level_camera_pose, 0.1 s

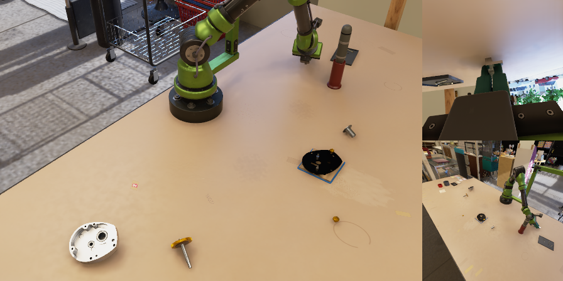R 353 823 1393, 22 68 69, -95 0 31, 7. Camera 841, 0 66 75, 100 0 0
R588706598522568569405500531007

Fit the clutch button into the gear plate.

R588705598522568569405500531000
